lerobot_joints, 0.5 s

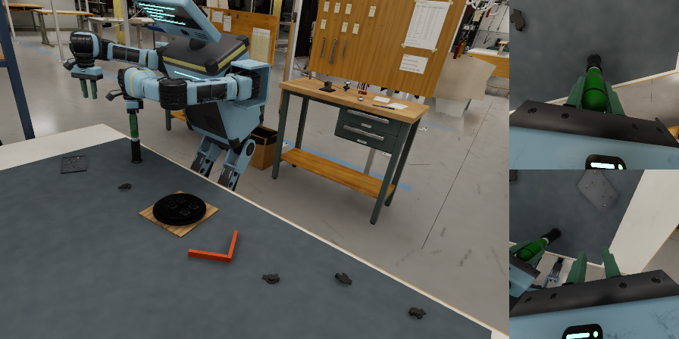R joints 121 59 -81 114 99 -102 26, 448 -289 1043, 0 0 -100, 51 -86 0, 29. L joints 114 -7 -91 93 89 -89 70, 357 -127 935, 0 0 -100, -51 -86 0, 33. Torso joints 423. Base. Camera 1107 1060 1466, -73 -50 -47, -61 79 10
{"right_j1.pos": 121.3, "right_j2.pos": 58.8, "right_j3.pos": -80.9, "right_j4.pos": 113.6, "right_j5.pos": 98.9, "right_j6.pos": -101.7, "right_j7.pos": 25.7, "right_grip.pos": 26, "left_j1.pos": 113.7, "left_j2.pos": -7.3, "left_j3.pos": -91.2, "left_j4.pos": 93.4, "left_j5.pos": 88.8, "left_j6.pos": -89.0, "left_j7.pos": 70.4, "left_grip.pos": 30, "t1.pos": 423.4, "forward.pos": 0.0, "left.pos": 0.0, "turn_left.pos": 0.0}

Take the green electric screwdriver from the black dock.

{"right_j1.pos": 121.3, "right_j2.pos": 58.8, "right_j3.pos": -80.9, "right_j4.pos": 113.6, "right_j5.pos": 98.9, "right_j6.pos": -101.7, "right_j7.pos": 25.7, "right_grip.pos": 26, "left_j1.pos": 117.2, "left_j2.pos": -7.5, "left_j3.pos": -86.4, "left_j4.pos": 93.2, "left_j5.pos": 92.7, "left_j6.pos": -93.0, "left_j7.pos": 70.5, "left_grip.pos": 0, "t1.pos": 423.5, "forward.pos": 0.0, "left.pos": 0.0, "turn_left.pos": 0.0}
